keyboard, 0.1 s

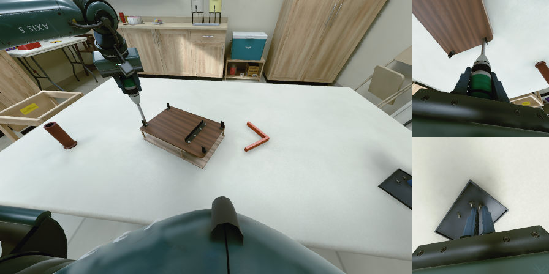R 700 429 212, 0 100 1, 98 0 -22, 9. L -256 215 453, -13 94 31, -91 1 -41, 37. Base. Head 6 45. Camera 444, 0 71 71, 100 0 0

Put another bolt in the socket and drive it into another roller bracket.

L> x37
